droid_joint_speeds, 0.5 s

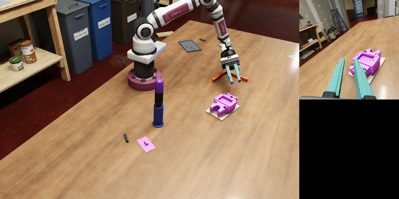R joints -44 60 96 -103 97 -33, 426 92 867, 52 -81 -26, -84 -43 -34, 22. Camera 630 -968 1528, -42 68 -61, 85 53 0

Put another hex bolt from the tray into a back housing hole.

[-0.13, -0.11, -0.02, 0.27, -0.10, 0.56, 0.73]
